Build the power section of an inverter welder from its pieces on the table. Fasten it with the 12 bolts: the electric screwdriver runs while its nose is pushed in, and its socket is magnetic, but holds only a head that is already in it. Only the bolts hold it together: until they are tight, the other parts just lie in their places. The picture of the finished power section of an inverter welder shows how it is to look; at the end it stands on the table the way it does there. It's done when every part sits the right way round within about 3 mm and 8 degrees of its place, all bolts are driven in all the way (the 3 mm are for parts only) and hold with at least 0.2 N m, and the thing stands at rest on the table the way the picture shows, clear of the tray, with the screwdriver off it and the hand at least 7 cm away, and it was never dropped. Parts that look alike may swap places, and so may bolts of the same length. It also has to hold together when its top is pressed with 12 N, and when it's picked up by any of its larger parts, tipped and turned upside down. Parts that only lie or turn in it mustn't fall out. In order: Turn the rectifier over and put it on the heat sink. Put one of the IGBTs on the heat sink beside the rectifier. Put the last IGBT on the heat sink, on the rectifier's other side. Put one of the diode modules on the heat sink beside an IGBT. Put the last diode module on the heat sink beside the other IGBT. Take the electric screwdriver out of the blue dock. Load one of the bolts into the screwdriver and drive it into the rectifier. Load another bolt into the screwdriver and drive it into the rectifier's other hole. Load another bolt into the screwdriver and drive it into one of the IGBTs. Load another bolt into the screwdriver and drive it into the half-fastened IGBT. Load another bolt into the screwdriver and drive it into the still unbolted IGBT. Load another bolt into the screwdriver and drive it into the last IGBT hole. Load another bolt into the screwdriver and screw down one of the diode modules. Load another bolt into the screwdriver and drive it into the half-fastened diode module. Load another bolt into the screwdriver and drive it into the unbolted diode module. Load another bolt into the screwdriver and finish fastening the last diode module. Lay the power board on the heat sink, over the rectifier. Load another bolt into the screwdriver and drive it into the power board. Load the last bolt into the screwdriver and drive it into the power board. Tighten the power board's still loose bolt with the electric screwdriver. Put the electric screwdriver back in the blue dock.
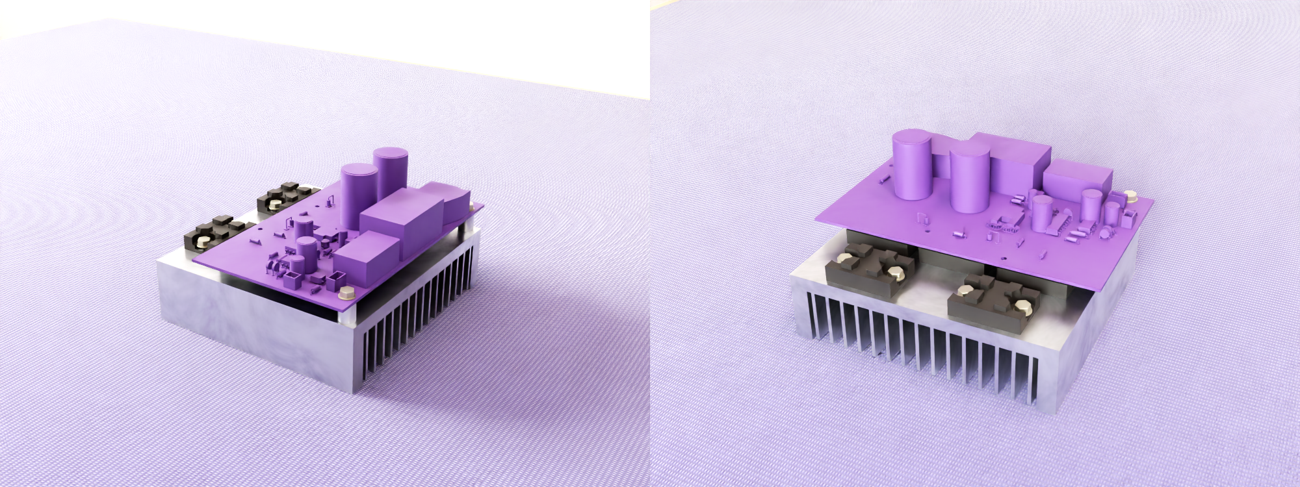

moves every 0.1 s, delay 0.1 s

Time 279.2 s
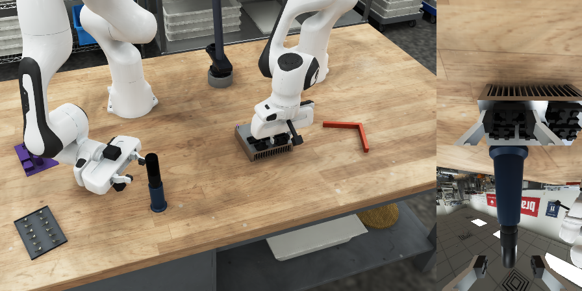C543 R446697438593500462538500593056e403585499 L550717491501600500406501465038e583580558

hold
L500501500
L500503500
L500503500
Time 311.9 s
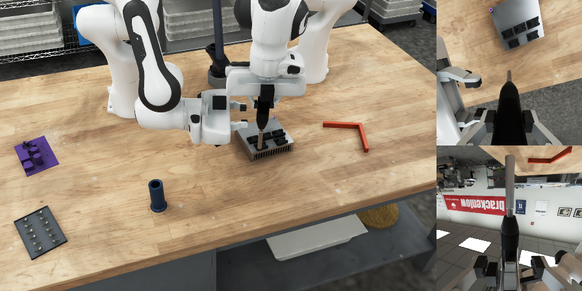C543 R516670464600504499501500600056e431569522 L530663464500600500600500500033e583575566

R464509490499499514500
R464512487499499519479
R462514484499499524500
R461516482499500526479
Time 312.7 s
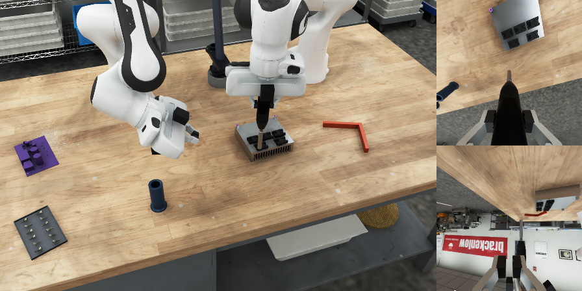C543 R484681451581558500498502600008e428566531 L530663464500600500600500500033e583575565

R454519478497498525500
R453519478497497524500
R452520479497497523500
R453518478497496522500
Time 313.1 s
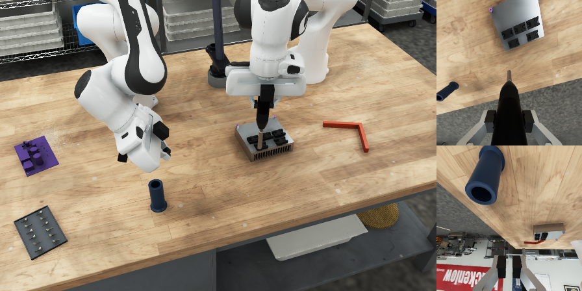C543 R462690442554584501492504600008e426567527 L530663464500600500600500500033e583575566

R454518479497496520500
R454518479497495518500
R455518479497494517500
R455518479497494516500e489509478
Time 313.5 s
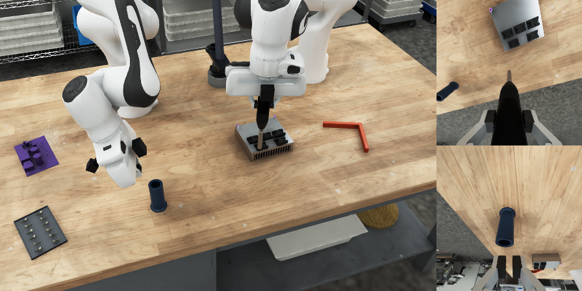C543 R443697433531595501483504599008e423570519 L530663464500600500600500500033e583575566

R454517478497494514500
R453517478498493512500
R455517478498492511500
R456518479498492510500
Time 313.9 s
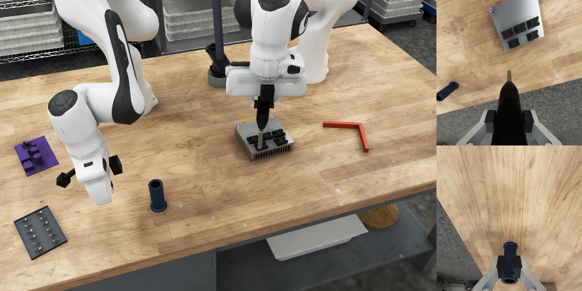C543 R424704424514599501473503596008e418575510 L530663464500600500600500500033e583575566

R456517479498491508500
R455516479499491507500
R454516479499491506500
R457517480499491504500
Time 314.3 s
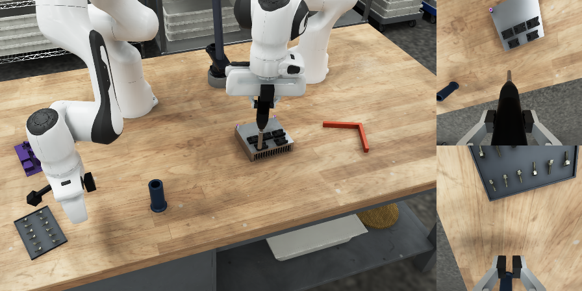C543 R406711416504600501460501592008e414581501 L530663464500600500600500500033e583575566

R461518483499491503500
R469519486499493502500
R478518490499495502500
R486515494499497501500
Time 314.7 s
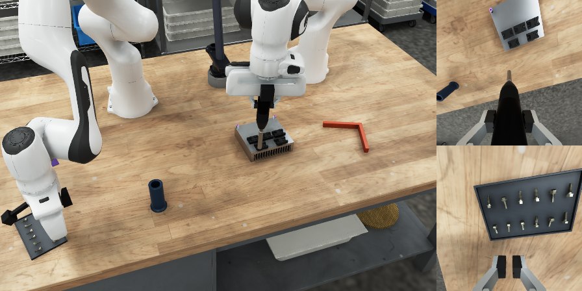C543 R392719410500600501450500587008e408589493 L530663464500600500600500500033e583575566

R494510496
R498506498
R500503500
hold
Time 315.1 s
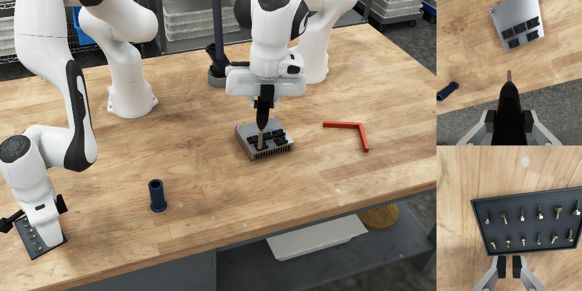C543 R390721409500600500449500586008e407591492 L530663464500600500600500500033e583575565

hold
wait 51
R500502500
R501504500
R501508500
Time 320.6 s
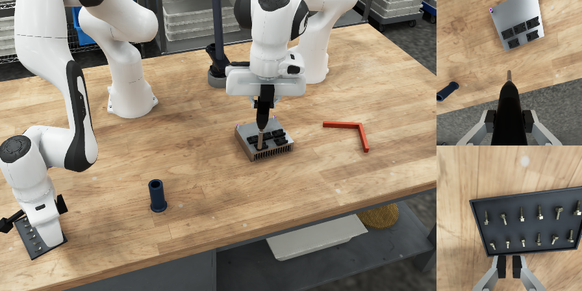C543 R390722409500600500449500586008e407591491 L530663464500600500600500500033e583575565

R502510500500499500500
R501511500
R501510500
R500507500
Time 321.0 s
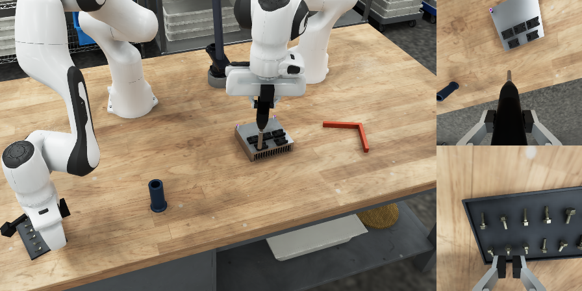C543 R391726409500600500449500586008e407593490 L530663464500600500600500500033e583575566

R500504500
R500502499
R500502500
R500501500
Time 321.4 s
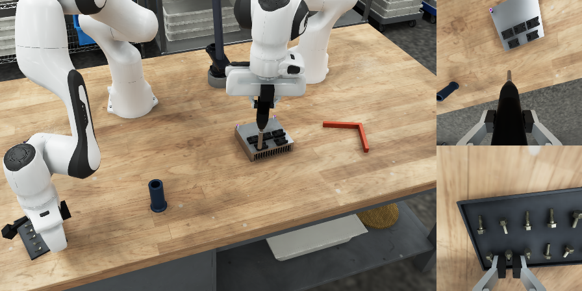C543 R391728409500600500449500586008e406595488 L530663464500600500600500500033e583575565

R500501500
hold
hold
R500501500
hold
hold
R500502500
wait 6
R500501500
R500500500
hold
hold
R500500500500500500497
hold
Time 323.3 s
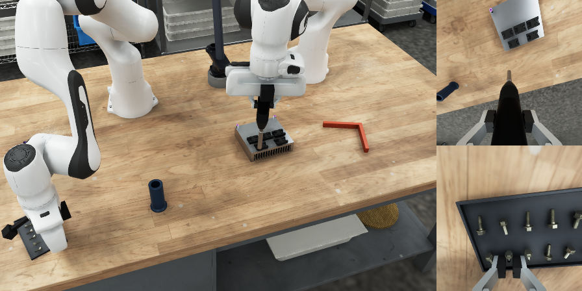C543 R391728409500600500449500586003e406595488 L530663464500600500600500500033e583575565

hold
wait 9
R500499500
R500497500
R500493500
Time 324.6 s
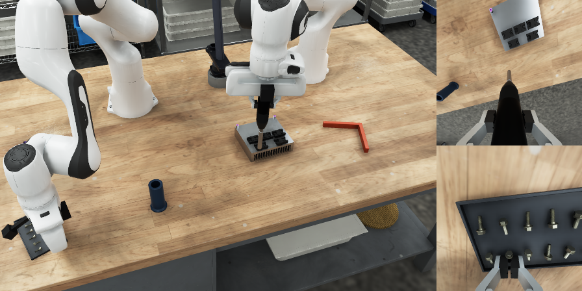C543 R391728409500600500449500586003e406595488 L530663464500600500600500500033e583575565

R500489500
R500487500
R500486500
R500489500
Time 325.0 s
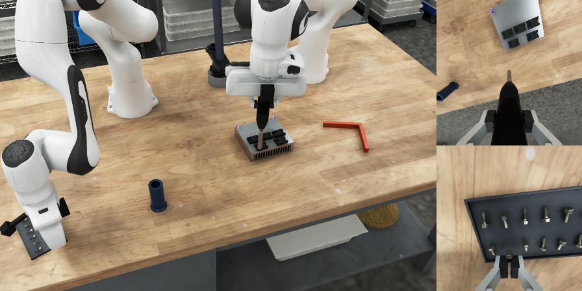C543 R391724409500600500449500586003e407592490 L530663464500600500600500500033e583575565

R500492500
R500496500
hold
hold
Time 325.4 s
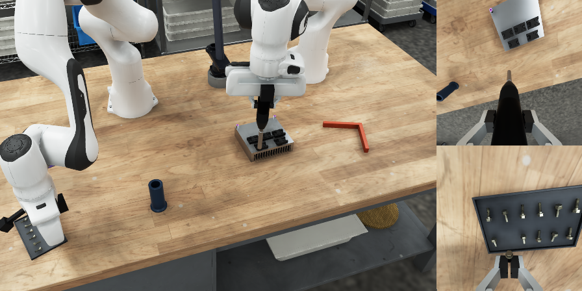C543 R391720409500600500449500586003e407590492 L530663464500600500600500500033e583575565

hold
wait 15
R502498501500503500500 L502495500
R506496502500506500500 L504491500499501500500
R512493504500512500500 L508486501499502500500
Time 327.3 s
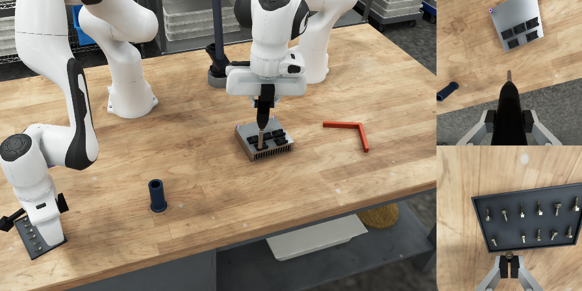C543 R392720409500600500451500587003e407590492 L531662464500600500600500500033e583575566

R517490506501518500500 L510483503500502500500
R523486508501524500500 L511483503
R528484511501529500500 L510486503500502500500
R533482512502532500500 L508494502
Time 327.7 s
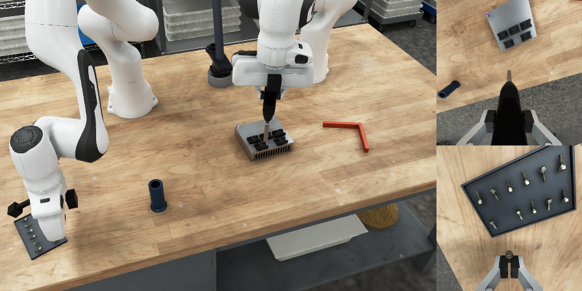C543 R399716412501600500478500598003e412586495 L535656465500600500600500497033e584572570

R535481513503534499500 L505499501
R536480513503534499500 L502504500
R536481514504534500500 L500504500
R538483513505533500500
